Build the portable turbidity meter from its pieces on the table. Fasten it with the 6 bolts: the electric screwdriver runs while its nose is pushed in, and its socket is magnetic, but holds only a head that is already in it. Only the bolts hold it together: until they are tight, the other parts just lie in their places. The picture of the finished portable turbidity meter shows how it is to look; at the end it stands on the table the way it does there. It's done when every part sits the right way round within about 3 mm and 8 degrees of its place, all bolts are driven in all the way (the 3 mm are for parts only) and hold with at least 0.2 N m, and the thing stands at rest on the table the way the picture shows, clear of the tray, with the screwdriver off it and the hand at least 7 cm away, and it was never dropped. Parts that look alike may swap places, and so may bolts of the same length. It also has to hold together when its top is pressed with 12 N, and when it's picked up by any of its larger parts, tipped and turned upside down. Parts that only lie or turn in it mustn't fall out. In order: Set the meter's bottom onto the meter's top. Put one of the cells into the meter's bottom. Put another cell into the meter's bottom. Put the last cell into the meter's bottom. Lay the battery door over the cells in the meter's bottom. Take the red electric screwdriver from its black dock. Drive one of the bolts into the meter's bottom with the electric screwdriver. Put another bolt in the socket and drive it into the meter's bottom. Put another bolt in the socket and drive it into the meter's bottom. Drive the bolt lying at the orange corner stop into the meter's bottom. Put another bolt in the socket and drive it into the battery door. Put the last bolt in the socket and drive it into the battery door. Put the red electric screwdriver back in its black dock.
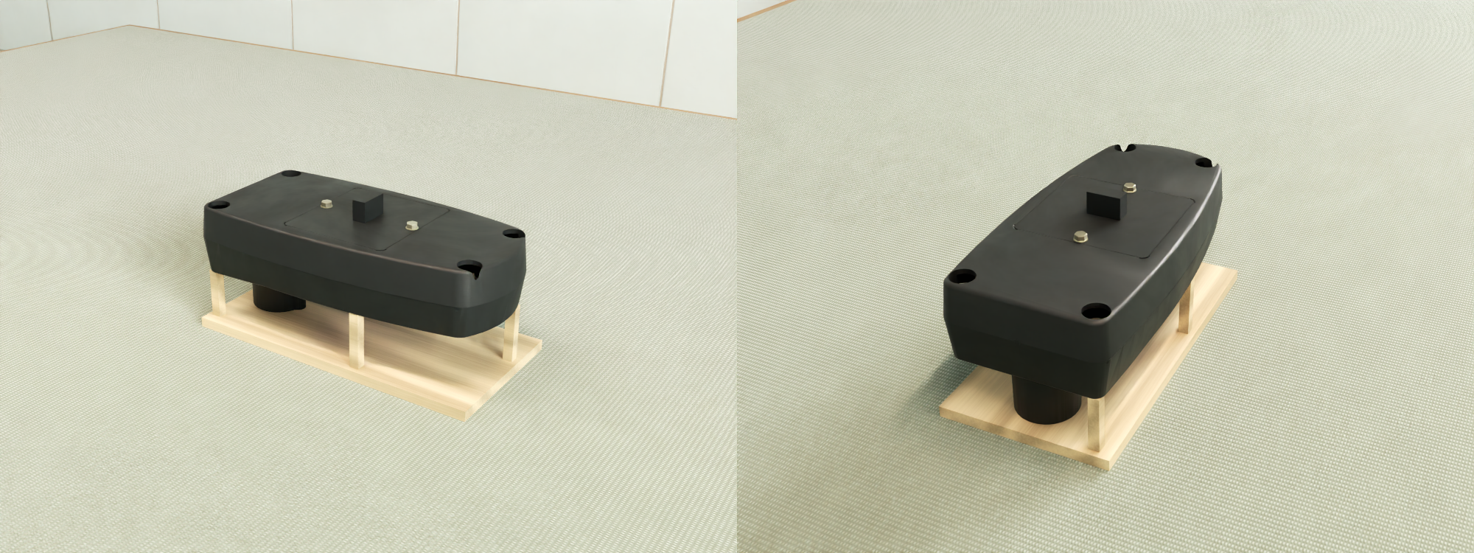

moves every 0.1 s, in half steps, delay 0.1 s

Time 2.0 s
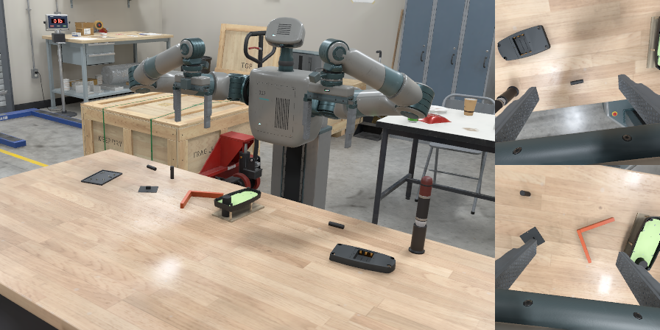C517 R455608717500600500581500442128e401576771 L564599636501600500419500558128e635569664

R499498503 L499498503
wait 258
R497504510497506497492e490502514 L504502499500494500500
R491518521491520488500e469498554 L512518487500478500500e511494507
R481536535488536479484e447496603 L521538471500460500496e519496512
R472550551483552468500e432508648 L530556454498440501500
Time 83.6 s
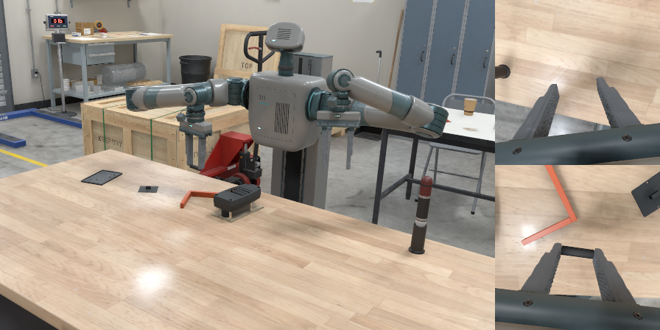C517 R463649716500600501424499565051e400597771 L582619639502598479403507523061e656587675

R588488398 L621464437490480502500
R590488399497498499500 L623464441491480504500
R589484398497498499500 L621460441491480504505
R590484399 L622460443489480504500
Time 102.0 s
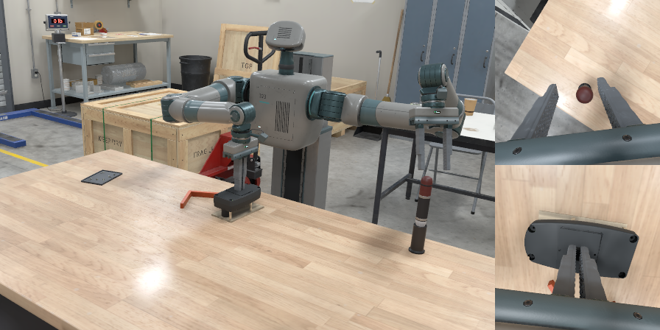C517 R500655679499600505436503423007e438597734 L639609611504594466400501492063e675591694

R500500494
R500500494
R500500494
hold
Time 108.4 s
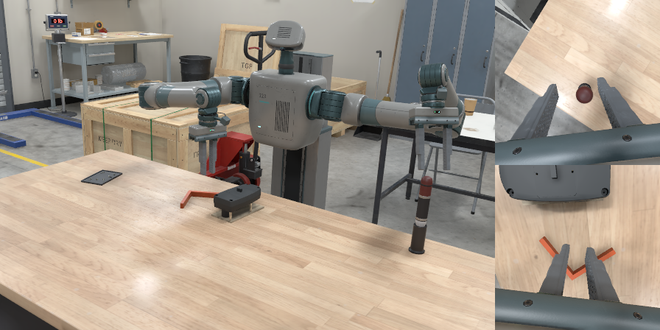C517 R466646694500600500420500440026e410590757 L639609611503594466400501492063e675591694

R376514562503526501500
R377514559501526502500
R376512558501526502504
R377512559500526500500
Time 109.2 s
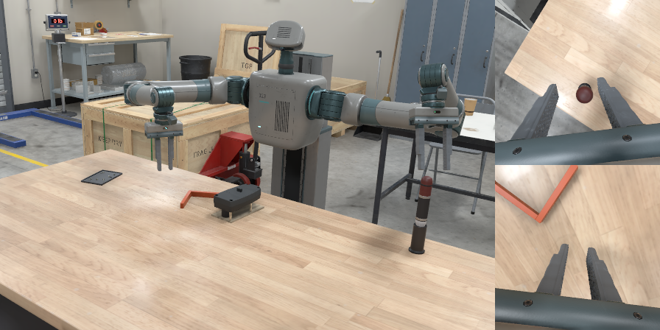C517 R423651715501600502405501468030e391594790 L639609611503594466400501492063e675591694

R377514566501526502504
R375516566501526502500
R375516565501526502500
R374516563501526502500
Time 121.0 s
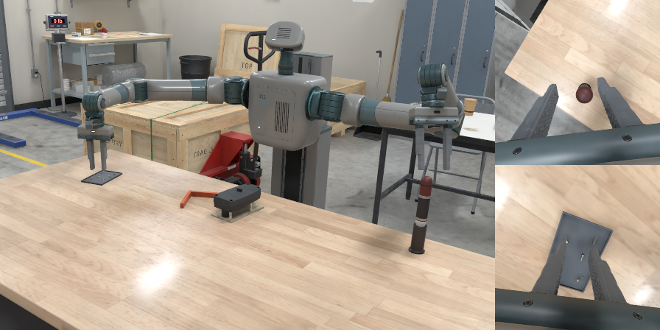C517 R360664746500600503401499513019e384599826 L638610611504594466400501492063e675592694

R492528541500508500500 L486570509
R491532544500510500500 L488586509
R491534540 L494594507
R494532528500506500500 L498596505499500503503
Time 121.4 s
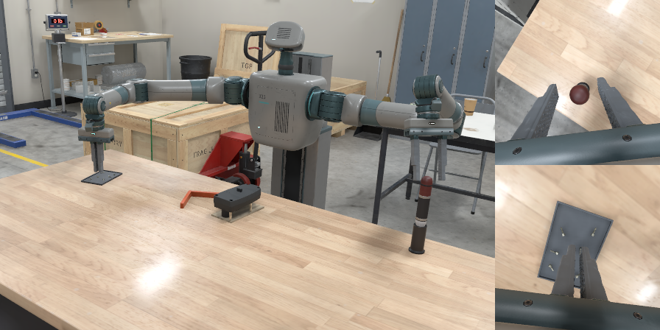C517 R358670753500600504402499518008e384600832 L636623612504594466400501492063e679593699

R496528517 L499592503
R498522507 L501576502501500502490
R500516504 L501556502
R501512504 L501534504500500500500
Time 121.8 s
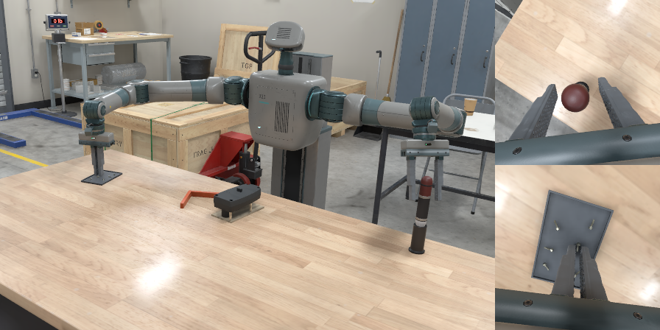C517 R358674755500600504402499520008e384602833 L636636612503594466400501492056e681594703

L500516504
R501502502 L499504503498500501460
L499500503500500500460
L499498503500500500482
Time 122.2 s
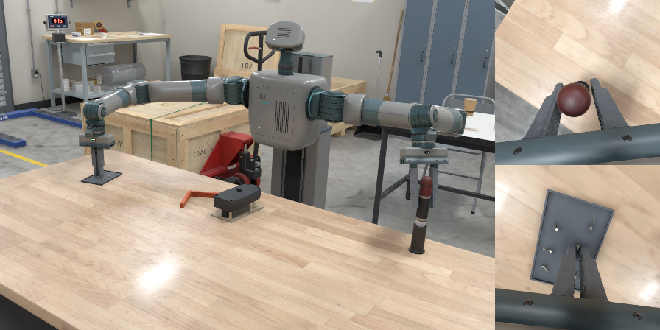C517 R358674755500600504402499520008e384602833 L636639612503594466400501492033e681594704

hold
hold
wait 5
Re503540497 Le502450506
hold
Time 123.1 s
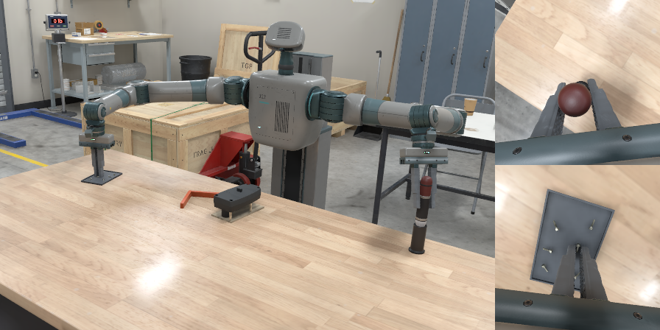C517 R358674755500600504402499520008e384603833 L636639612504594466400501492033e682593704

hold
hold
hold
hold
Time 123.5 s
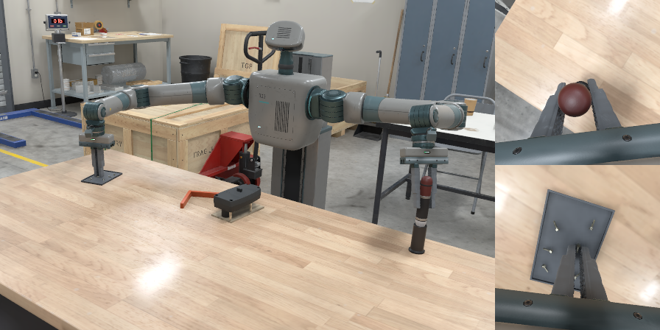C517 R358674755500600503402500520008e385607833 L636639612504594466400501492033e682588705

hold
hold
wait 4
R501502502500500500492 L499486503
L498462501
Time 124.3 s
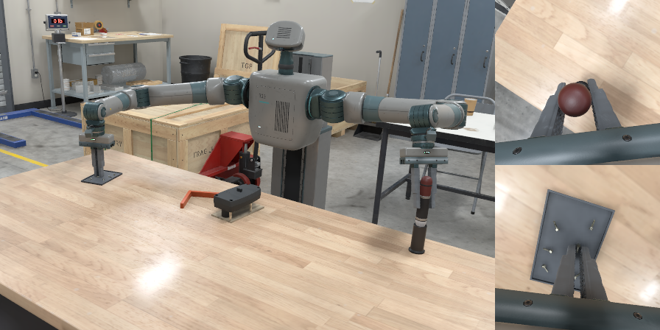C517 R358674755500600503402500520008e385607833 L636639612504594466400501492033e682588705

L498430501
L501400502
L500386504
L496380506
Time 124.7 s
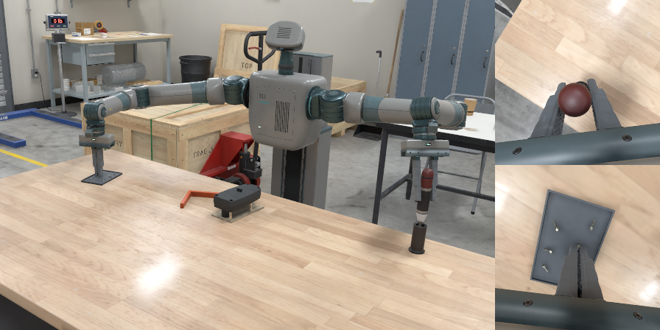C517 R358674755500600503402499520002e385607833 L636627612503594466400501492033e680588702

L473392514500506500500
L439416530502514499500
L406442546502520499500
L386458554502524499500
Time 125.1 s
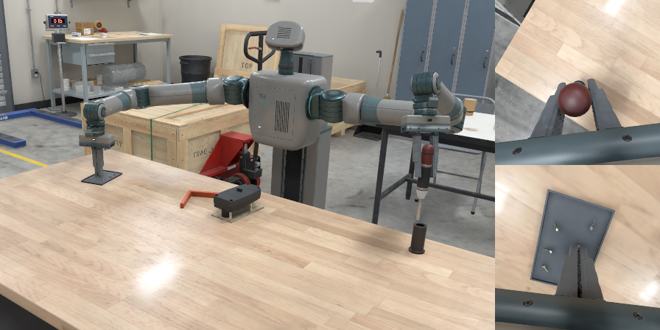C517 R358674755500600503402499520002e385607833 L631613614502594467400500496033e676589695

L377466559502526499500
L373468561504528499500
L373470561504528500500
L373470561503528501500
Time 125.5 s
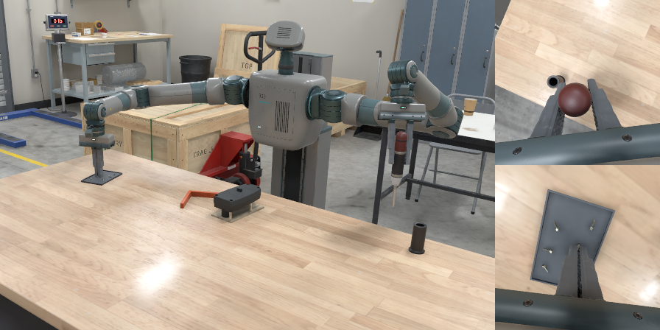C517 R358674755500600503402499520002e385607833 L608607624497595468401501512033e668591686

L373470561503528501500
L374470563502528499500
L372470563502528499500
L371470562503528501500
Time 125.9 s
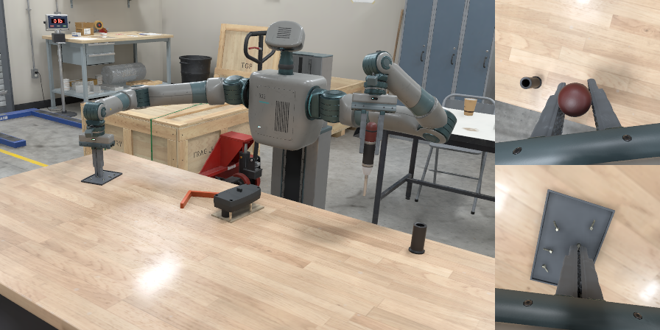C517 R358674755500600503402499520002e385607833 L588603634493595470404501527033e658590676

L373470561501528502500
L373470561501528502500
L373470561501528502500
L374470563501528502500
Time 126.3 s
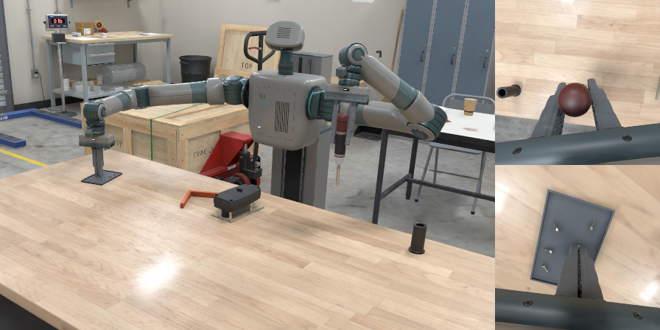C517 R358674755500600503402500520002e385607833 L568599643488595472409500542033e644585666

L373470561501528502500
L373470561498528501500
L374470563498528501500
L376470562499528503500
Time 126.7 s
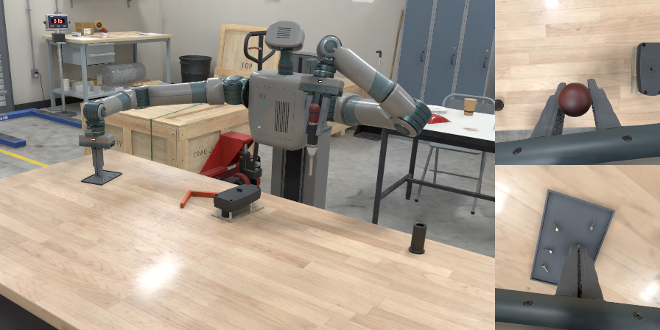C517 R358674755500600503402500520002e385607833 L549595652484595474416500554033e626579658

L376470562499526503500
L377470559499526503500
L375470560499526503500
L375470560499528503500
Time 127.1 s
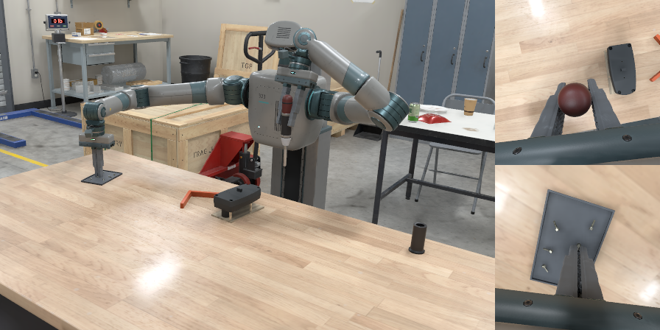C517 R358674755500600503402500520002e385607833 L529591661479595476425500566033e606574654

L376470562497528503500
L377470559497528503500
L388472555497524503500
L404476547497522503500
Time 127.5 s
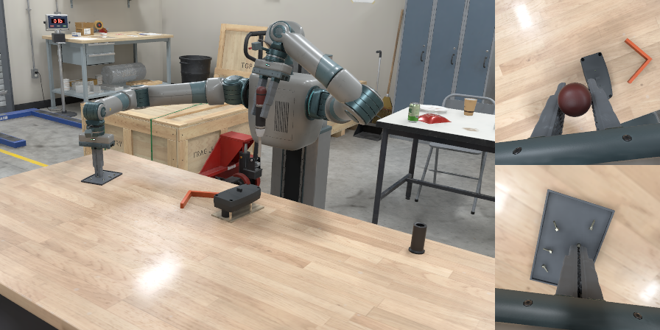C517 R358674755500600503402500520002e385607833 L508586671475594479436500577033e586569654

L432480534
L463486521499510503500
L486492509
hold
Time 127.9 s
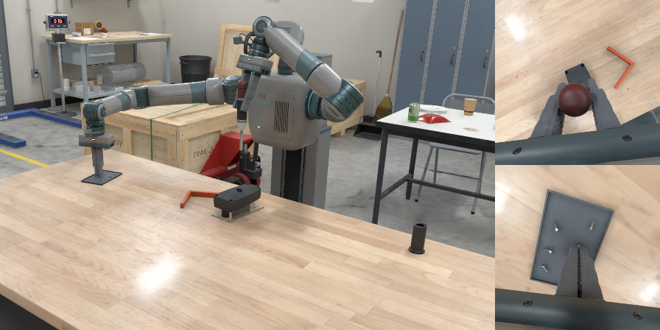C517 R358674755500600503402500520002e385607833 L497584676472594480443501582033e577568655

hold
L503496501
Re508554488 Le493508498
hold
